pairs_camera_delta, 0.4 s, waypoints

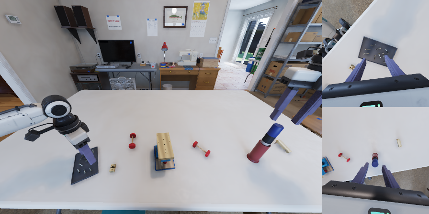R 441 40 380, 0 84 54, 94 19 -30, 52. L -324 216 475, 0 84 54, -82 -31 49, 72. Base. Camera 486, 0 -84 -54

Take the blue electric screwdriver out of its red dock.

R: position x=+0 y=+0 z=+0 | L: position x=+11 y=-3 z=+5 rotation rx=+0.3 ry=+20.9 rz=+13.5 grip=-62 | base forward=+0 left=+0 turn_left=+0.0
